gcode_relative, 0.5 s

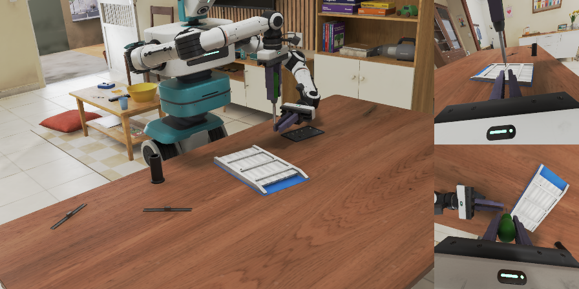R 424 62 223, 0 0 -100, 21 -98 0, 35. L 418 88 88, 21 -97 -12, -98 -21 0, 11. Base. Camera 1553 -1097 722, -73 57 -39, 64 76 -7

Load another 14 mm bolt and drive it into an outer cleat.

T1 G91 G1 X45.1 Y-78.6 Z-16.5 A0.0 B0.0 C0.0 S0.0
T2 G91 G1 X56.1 Y-73.0 Z-3.5 A8.2 B1.4 C0.5 S7.7
